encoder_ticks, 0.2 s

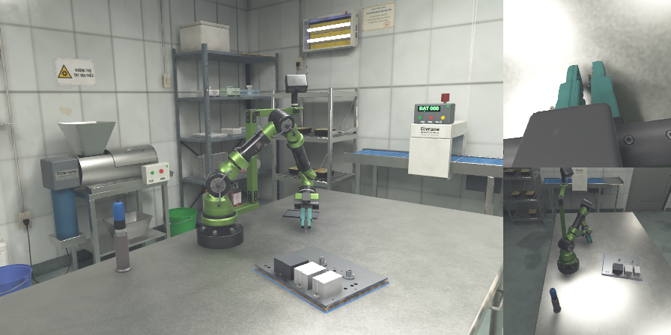R joints -45 43 33 110 -78 93 141, 197 262 790, 34 -56 -76, -86 -50 -1, 13. Camera 948 -901 1259, -65 74 -18, 75 66 -2
1531,2541,2425,3294,1163,3108,3650,13

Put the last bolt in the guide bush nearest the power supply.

1529,2543,2424,3293,1161,3111,3650,13
